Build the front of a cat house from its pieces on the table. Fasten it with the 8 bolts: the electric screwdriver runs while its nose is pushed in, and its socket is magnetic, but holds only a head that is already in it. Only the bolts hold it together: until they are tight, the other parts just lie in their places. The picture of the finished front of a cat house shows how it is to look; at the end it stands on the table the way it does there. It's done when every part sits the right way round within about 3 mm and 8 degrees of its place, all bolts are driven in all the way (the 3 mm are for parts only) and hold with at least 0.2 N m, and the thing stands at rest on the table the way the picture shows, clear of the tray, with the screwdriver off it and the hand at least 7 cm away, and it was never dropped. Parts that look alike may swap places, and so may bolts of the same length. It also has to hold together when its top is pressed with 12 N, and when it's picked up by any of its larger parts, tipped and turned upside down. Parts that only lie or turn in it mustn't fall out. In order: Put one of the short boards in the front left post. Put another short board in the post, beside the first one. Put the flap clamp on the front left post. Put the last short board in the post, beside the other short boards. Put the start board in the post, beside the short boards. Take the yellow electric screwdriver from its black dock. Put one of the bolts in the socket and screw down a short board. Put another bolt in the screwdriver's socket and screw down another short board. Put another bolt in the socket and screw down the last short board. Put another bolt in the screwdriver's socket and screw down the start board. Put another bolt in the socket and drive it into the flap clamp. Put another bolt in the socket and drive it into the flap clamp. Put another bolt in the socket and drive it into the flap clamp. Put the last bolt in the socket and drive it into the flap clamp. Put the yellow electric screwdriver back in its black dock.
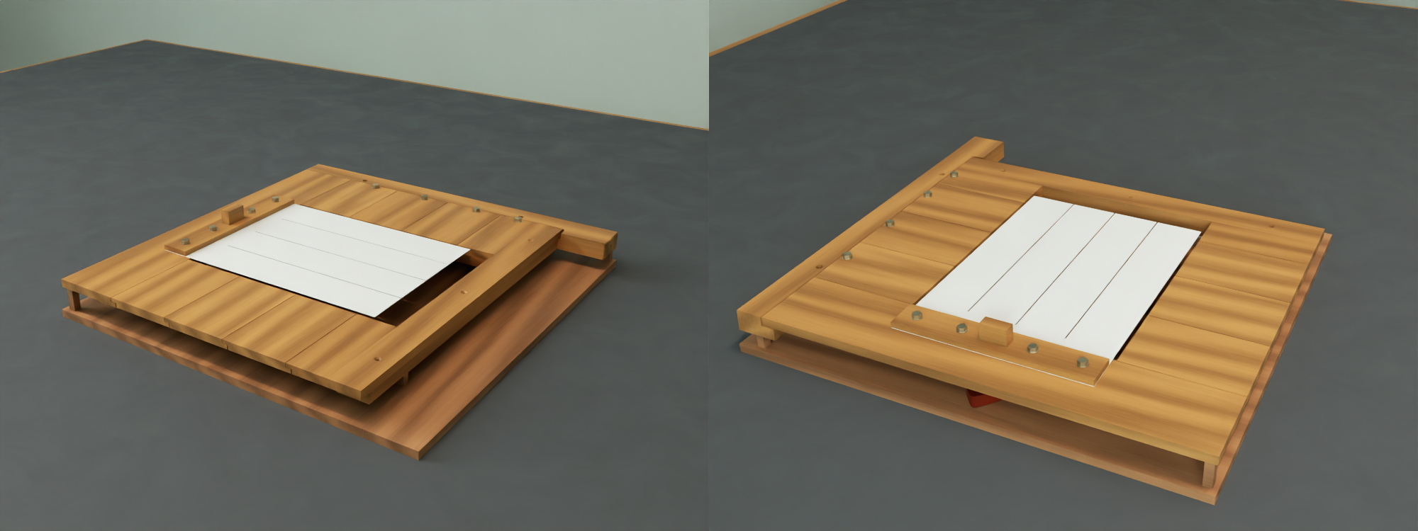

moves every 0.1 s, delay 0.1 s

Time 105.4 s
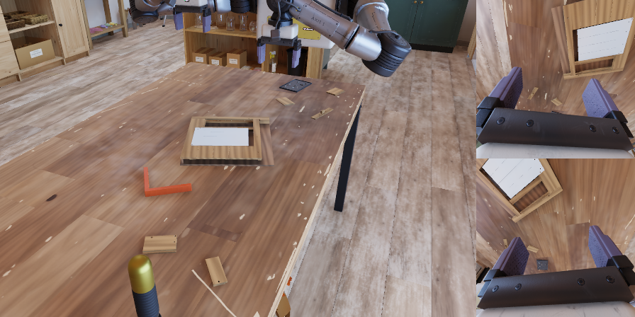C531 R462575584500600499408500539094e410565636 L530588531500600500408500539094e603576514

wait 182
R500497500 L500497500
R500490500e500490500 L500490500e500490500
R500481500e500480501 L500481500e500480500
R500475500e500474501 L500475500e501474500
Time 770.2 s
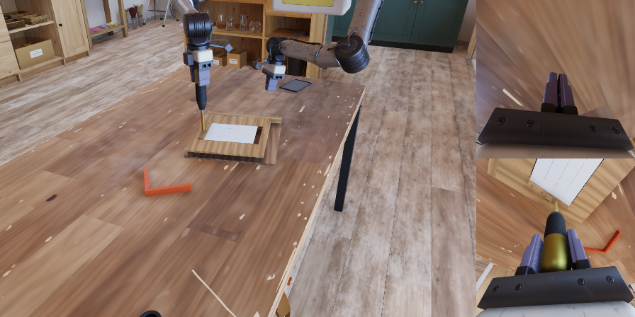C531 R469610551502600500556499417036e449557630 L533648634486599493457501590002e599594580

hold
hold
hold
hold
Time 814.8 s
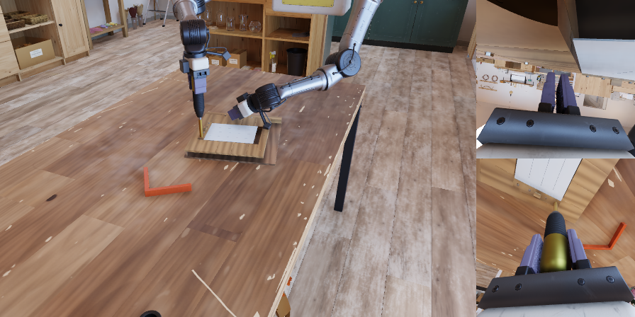C531 R468613543503600501545500411036e457556623 L493651578431557544445500416006e596608596

hold
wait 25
L500501500
L500503500
L500504500
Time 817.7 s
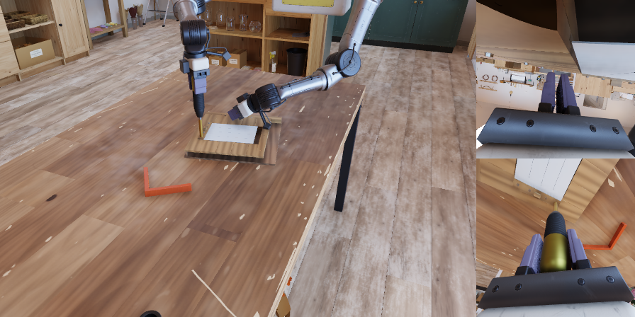C531 R468614543503600501545500411036e457556623 L493652578431557544445499416006e596608596

L501505500
L501504501
L501503501
R500504500
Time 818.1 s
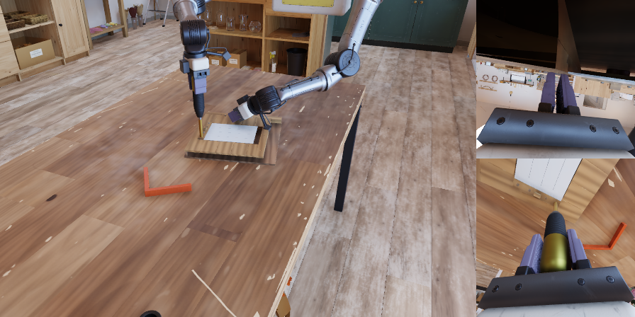C531 R468614543503600501545500411036e457556623 L494653578431557544445499416006e596608597

R500502500
R500499500
R500497500
R500494500
R500491500
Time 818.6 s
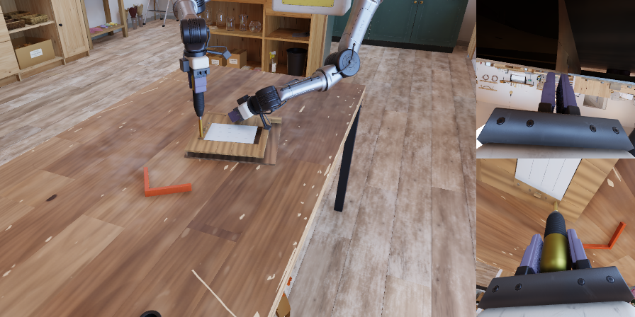C531 R468613543502600501545500411036e456556623 L494653578431557545445499416006e596609597

R499488500
R499490500
R500494500
hold
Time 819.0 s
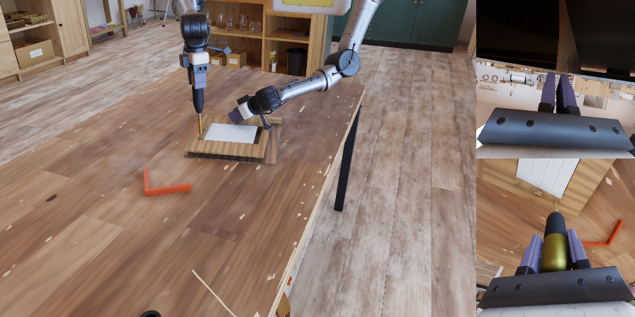C531 R468609543502600500545500411036e455554623 L494653578431557545445499416006e596609597

hold
hold
hold
hold
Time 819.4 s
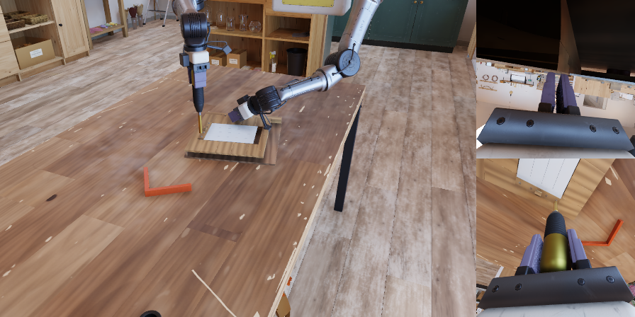C531 R468609543502600500545500411036e455554623 L494653578431557545445500416006e596608597

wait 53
R499496500 L500500500
R498492500 L500496500
R493488502500498500500 L503490500
R484484507500494500500 L510483498498502498500
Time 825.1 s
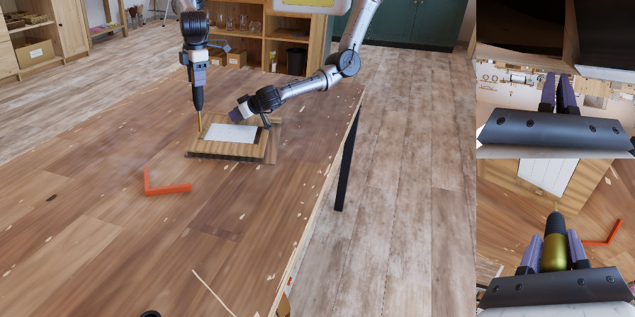C531 R467606543502600501546500411036e454553624 L494651578431557545445500416006e597609596

R474482513500490499500 L521480496497504496500e523497485
R465483518500486499500 L533479495496506494500
R460485521500483500500 L544480493494508493500
R460487523500483500500 L549481493493509492500
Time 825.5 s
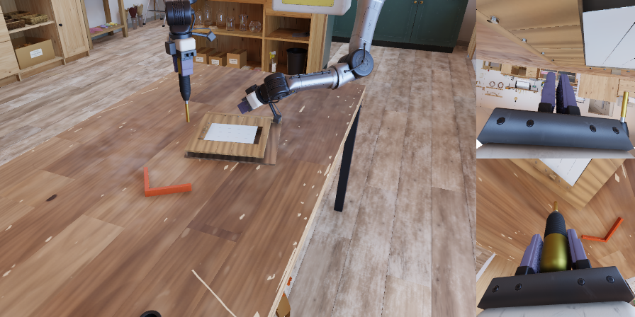C531 R452599551502600501563499423036e446549632 L508642576440566545439499421006e611608589

R460486523500483500500 L550480493493509491500
R460486522500483500500 L547479492494509492500
R460487522500483500500 L544480491493510492500
R460488523500483500500 L545480491493510492500
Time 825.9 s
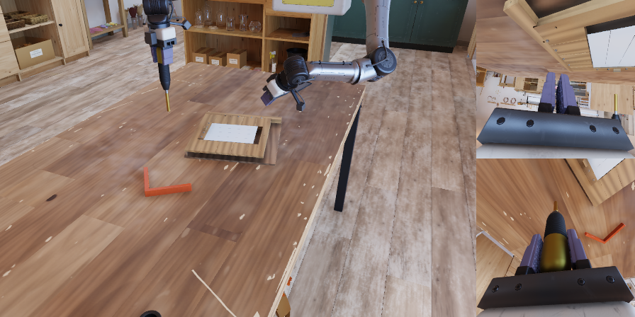C531 R435594560502600501581499442036e439545642 L529634573455578544428499430006e626603582

R459487524500483500500 L546480492493509493500
R460486521500483500500 L546480491492509493500
R465487517500486501500 L546481490492509493500e533479486
R474491512500490501500 L547480489492509493500
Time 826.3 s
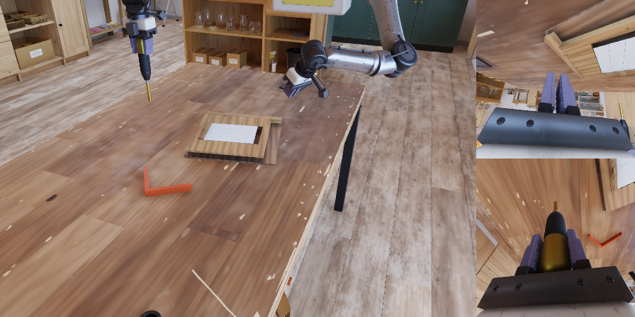C531 R417589570501600501593500463036e434542649 L549625570470587539420499440006e641596576

R485495507500494500500 L549480490491510494500
R494498503500497500500 L548479491491510494500
L546478491491509494500
L544478490491509495500
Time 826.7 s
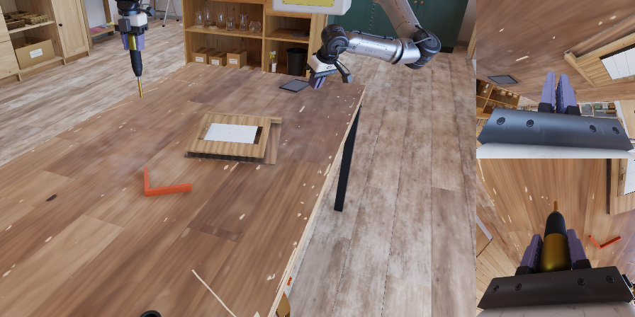C531 R413588572501600501595500469036e434542651 L570616566483594530412499452006e657586574

L545478489491509495500
L547478489491509495500
L548478490490509496500
L548479491490509496500
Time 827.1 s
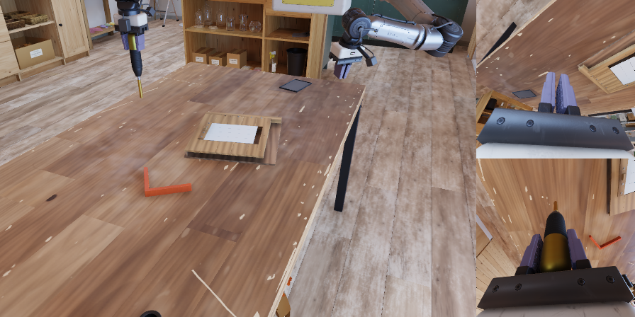C531 R413588572501600501595500469036e434542651 L591606562492598517407499464006e673576575

L545480492490509496500
L543480491490509497500
R499498500 L537483491492507497500
L526488493495505498500
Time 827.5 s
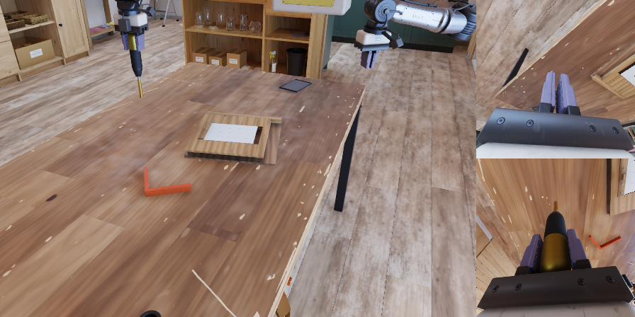C531 R414588572501600501595500469036e434542651 L610598559499600503403500477006e688564581

L515492495497503499500
L506497498
L501499500
L500500500
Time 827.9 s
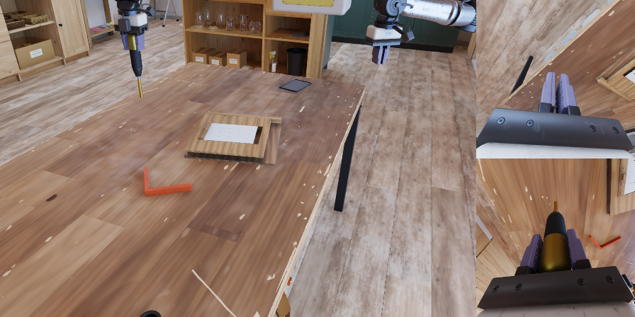C531 R413588572501600501595500469036e434542651 L614596558500600500402500479006e691561583

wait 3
L499500500499500500500 B503500502
B508500507
B515499512
B522499517
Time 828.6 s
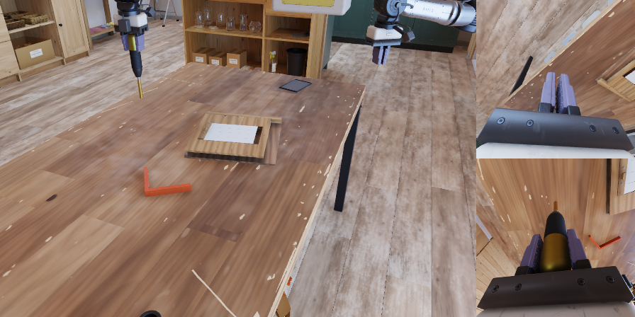C531 R414588568501600502595500470036e433542645 L615596557500600500402500478006e692561582

B529499523
B535498528
B541497531
B546495535
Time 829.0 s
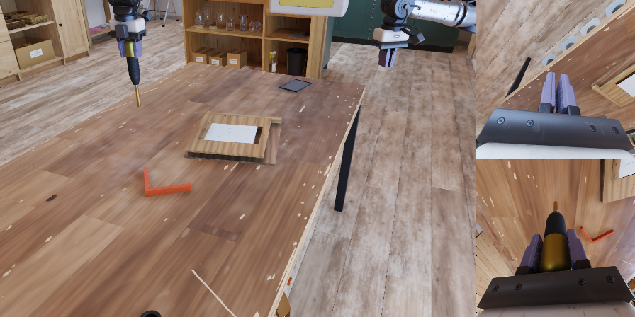C531 R417588543501600502597500477036e430542619 L618596547500600500404500471006e693561578

B551493539
B556491543
B560489546
B563486548
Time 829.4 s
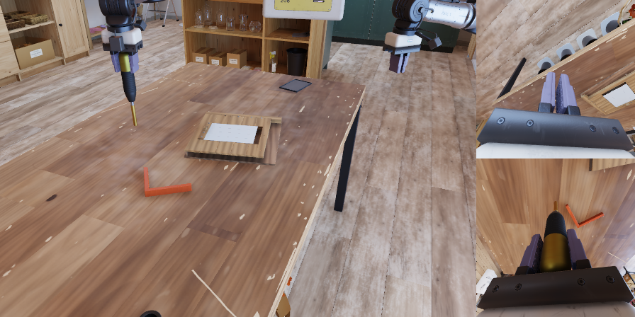C531 R424588503500600502599500490036e427542579 L623596532500600500409500459006e693561572

B565483550
B566480551
B567477553
B566474553
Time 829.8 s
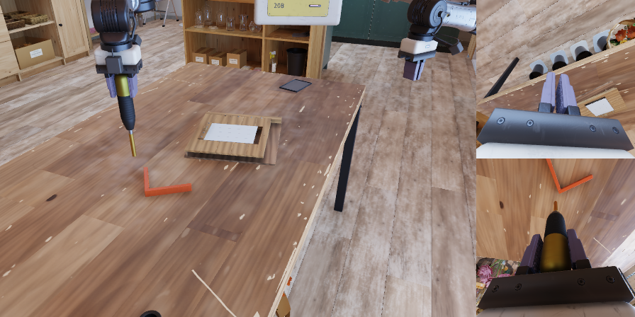C531 R435588456500600502600500505036e426542531 L627596515500600500416500445006e690561566

B564471552
B562470551
B560468551
B556466549
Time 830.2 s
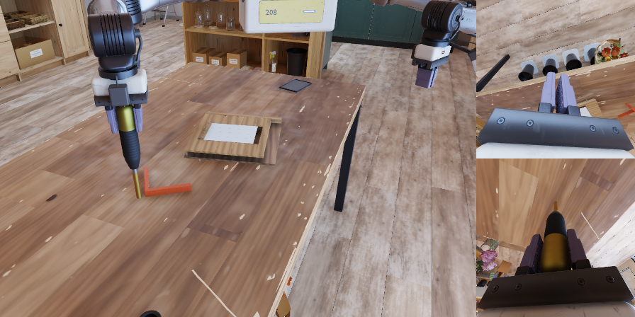C531 R450588411500600502598500521036e428542484 L630596501500600500426500433006e683561561

B551467546
B547468543
B542468541
B537469538
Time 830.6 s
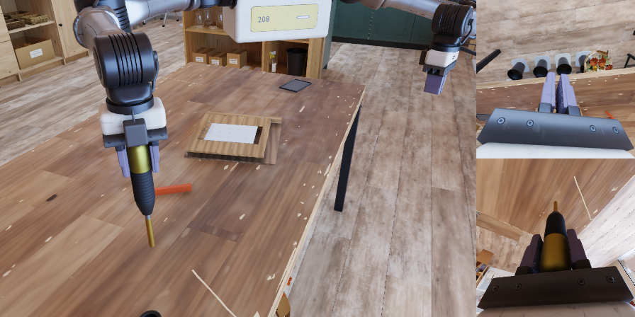C531 R465588376500600502594500535036e432542446 L631596490500600500436500423006e675561557

B532472533
B527476528
B522480524
L501500501 B517483520
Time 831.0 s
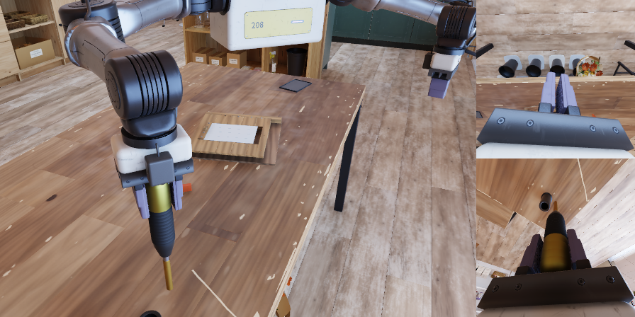C531 R476588354499600501590500543036e436542423 L630596483500600500444500417006e668561556

B512487515
B508492509
hold
hold
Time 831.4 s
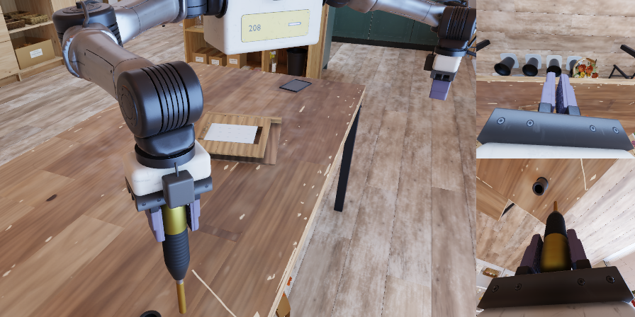C531 R481588346499600501588500547036e438542416 L629596482500600500447500415006e665561555

hold
hold
R500498499
hold
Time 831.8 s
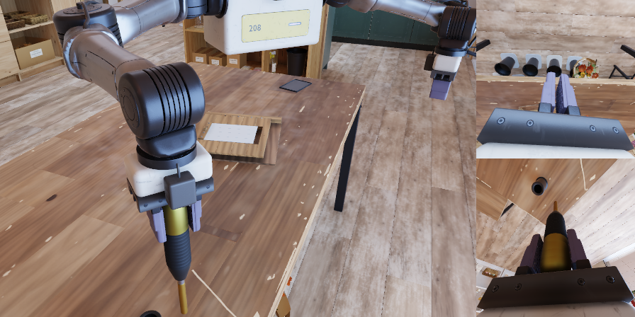C531 R481588347499600501588500547036e438542416 L630596482500600500447500415006e665561555

hold
hold
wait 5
R499499501
R493499506500501500500
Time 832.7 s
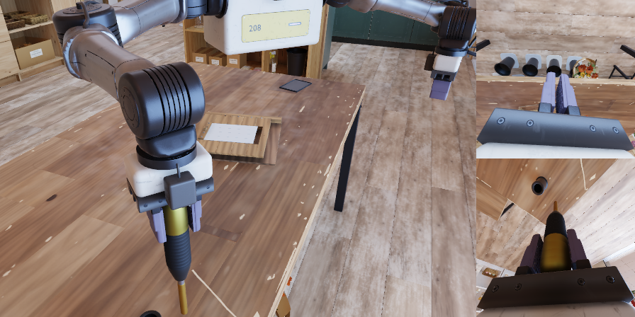C531 R481588347499600501588500547036e437542416 L630596482500600500447500415006e665561555

R488499510500502500500
R491499508500502500500
hold
hold
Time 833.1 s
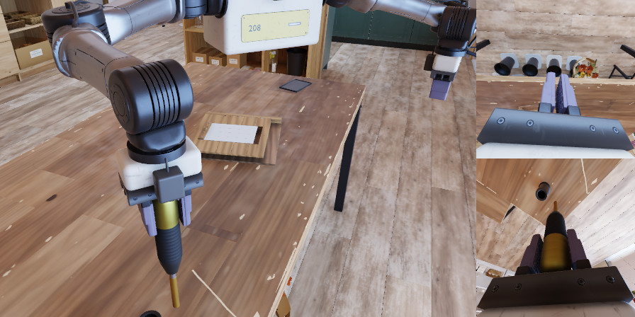C531 R477588350499600501589500545036e432542418 L629596482500600500447500415006e665561555

hold
hold
hold
hold
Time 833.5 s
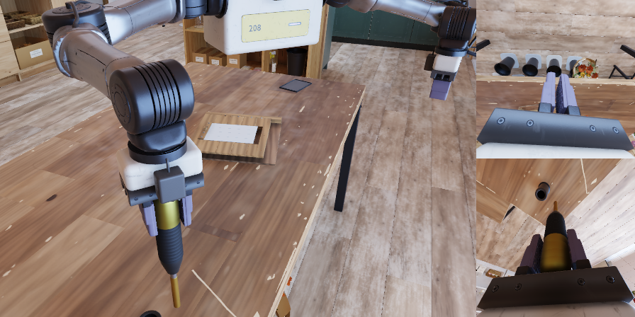C531 R477588350499600501589500545036e433542418 L629596482500600500447500415006e665561555

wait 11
R498499499
R494500500
R488503501
R481506501
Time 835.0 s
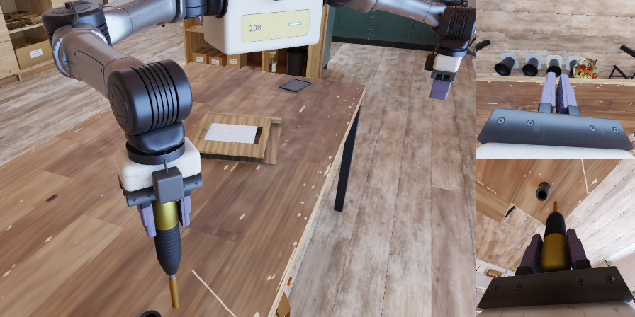C531 R476589350499600501589500545036e431542419 L630596482500600500447500415006e665561555

R476509501
R477512501
R483515500
R491518499
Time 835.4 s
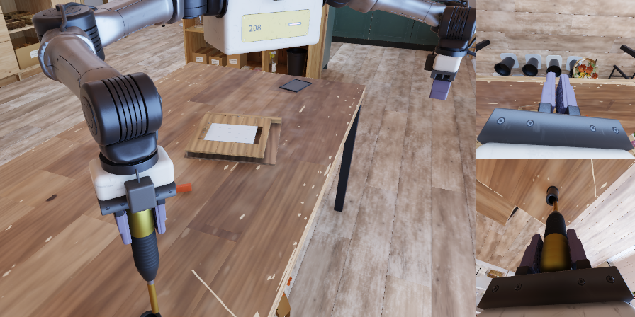C531 R466594350499600501589500545036e426544421 L629596482500600500447500415006e665561555

R497521499
R500524499
R501526500
R501528500
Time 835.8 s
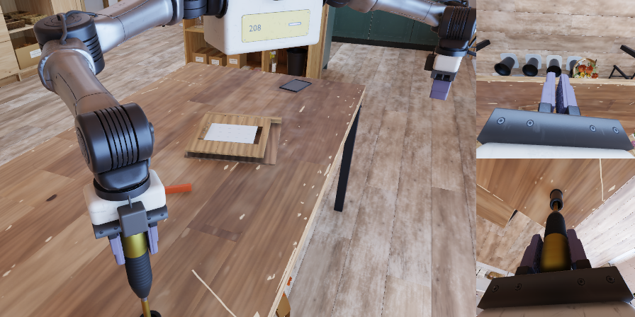C531 R465604350499600501589500545036e427549421 L629596482500600500447500415006e665561555

R500527499
R500523499
R501518500
R501512500
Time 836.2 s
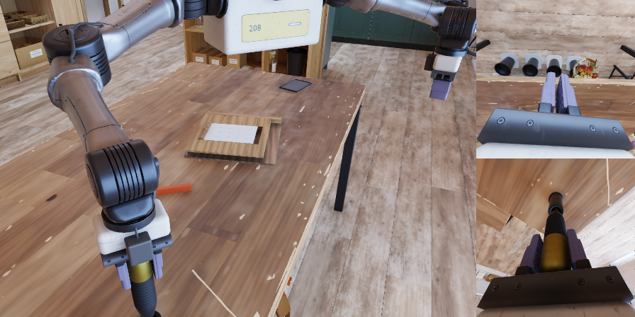C531 R465616350499600501589500545036e429554421 L629596482500600500447500415006e665561555

R500508500
R499504499
R499501499
R500499499
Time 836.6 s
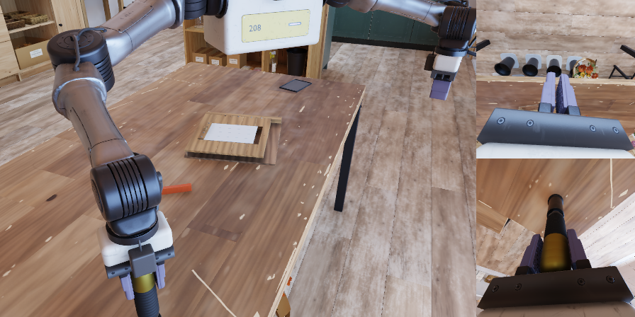C531 R465620350499600501589500545036e430555421 L630596482500600500447500415006e665561555

R500500499500500500522
hold
hold
hold
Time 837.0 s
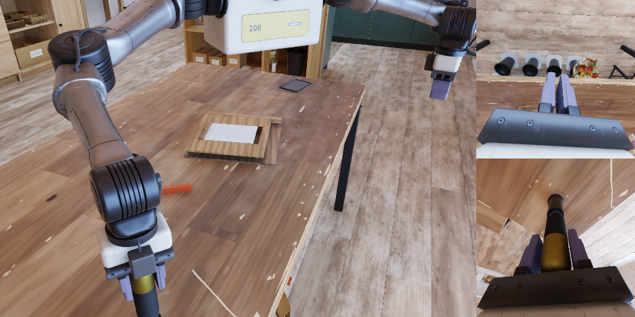C531 R465620350500600502589500545047e430555421 L629596482500600500447500415006e665561555

hold
hold
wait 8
R500499500
R499494500
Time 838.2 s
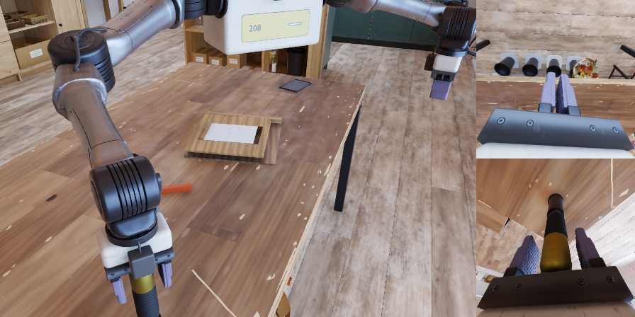C531 R465620350500600501589500545058e430555421 L629596482500600500447500415006e665561555

R499488500
R500480499
R500474499
R500470500
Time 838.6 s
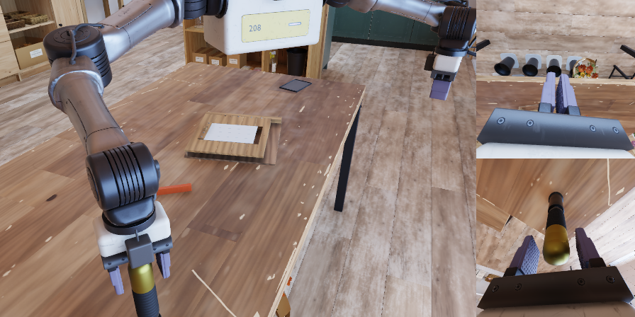C531 R465612349500600501589500545058e428552421 L629596482500600500447500415006e665561555

R500469500
R500469499
R499471499
R499477499
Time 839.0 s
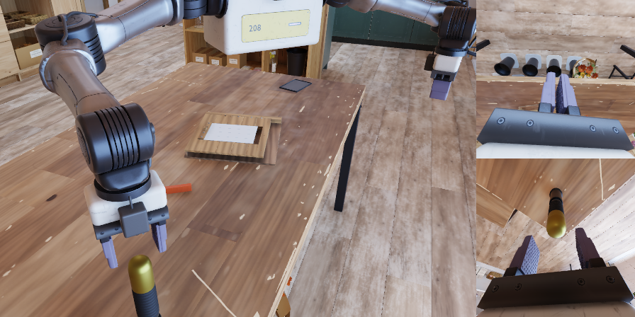C531 R465598349500600501589500545058e426546421 L630596482500600500447500415006e665561555

R499485500
R500493500
hold
hold
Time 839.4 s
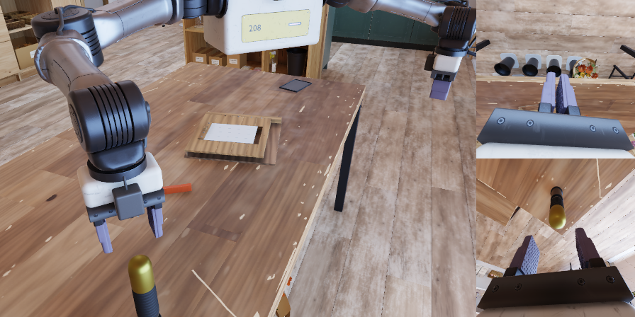C531 R465594349500600501589500545058e426545421 L629596482500600500447500415006e665561555

hold
hold
hold
hold
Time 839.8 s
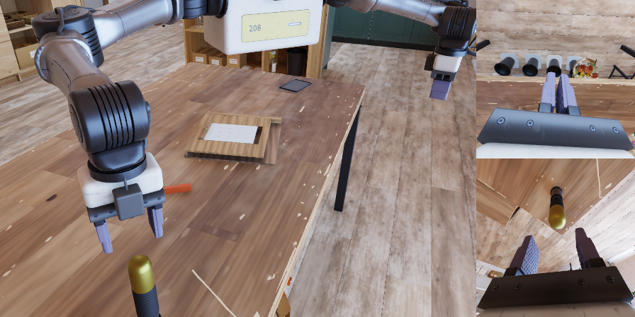C531 R465594349500600501589500545058e426545421 L629596482500600500447500415006e665561555

hold
hold
hold
hold
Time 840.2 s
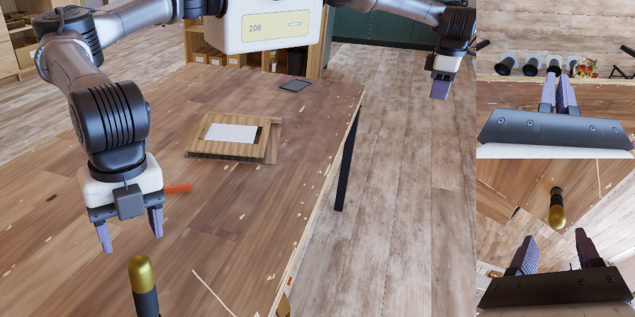C531 R465594349500600501589500545058e426545421 L629596482500600500447500415006e665561555

done
